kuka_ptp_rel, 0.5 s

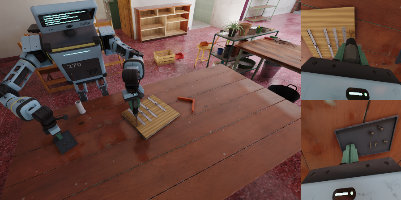R joints 91 39 -77 87 -110 85 -67, 548 -237 15, 1 0 -100, 92 40 1, 2. L joints 109 22 -67 54 72 -101 28, 662 236 187, 0 0 -100, 0 -100 0, 34. Torso joints 403. Base. Camera 1260 88 766, -70 29 -66, 40 91 -3

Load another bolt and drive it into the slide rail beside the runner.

R: GRIP(0.4)
L: GRIP(0.0)
